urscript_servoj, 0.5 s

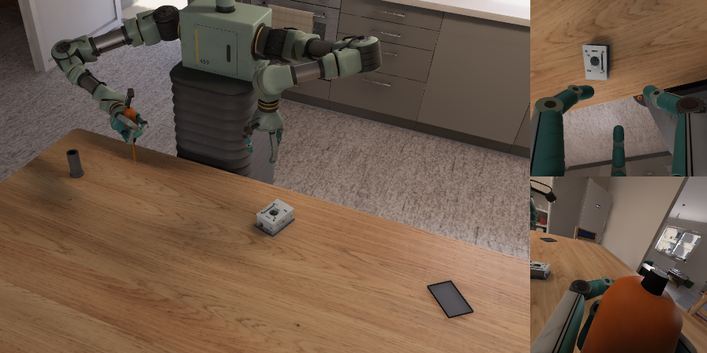R joints 69 53 -95 122 119 27 35, 525 -59 265, 61 79 3, 79 -60 -15, 1, tips 0 0 136, -16 -17 78, 1 -1 85. L joints 127 61 -126 127 -106 93 -45, 380 301 230, 0 0 -100, 24 -97 -1, 80, tips 0 48 147, 41 -24 146, -41 -24 146. Torso joints 350. Base. Camera 1622 762 1158, -74 -27 -61, -38 93 4
servoj([1.2059, 0.9272, -1.6553, 2.1340, 2.0695, 0.4789, 0.6156]) # right
rq_move(254) # right
set_thumb([0.000, 0.000, 0.136]) # right
set_index([-0.016, -0.017, 0.078]) # right
set_middle([0.001, -0.001, 0.085]) # right
servoj([2.2138, 1.0610, -2.1986, 2.2106, -1.8436, 1.6204, -0.7851]) # left
rq_move(112) # left
set_thumb([0.000, 0.048, 0.147]) # left
set_index([0.041, -0.024, 0.146]) # left
set_middle([-0.041, -0.024, 0.146]) # left
set_torso([0.350])
set_base([0.000, 0.000, 0.0000])

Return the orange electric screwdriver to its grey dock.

servoj([1.2182, 0.9262, -1.6658, 2.1360, 2.0869, 0.4809, 0.6050]) # right
rq_move(250) # right
set_index([0.021, 0.002, 0.020]) # right
set_middle([-0.014, 0.014, 0.020]) # right
servoj([2.2138, 1.0632, -2.1994, 2.2096, -1.8436, 1.6200, -0.7872]) # left
rq_move(111) # left
set_base([0.001, -0.026, -0.0005])
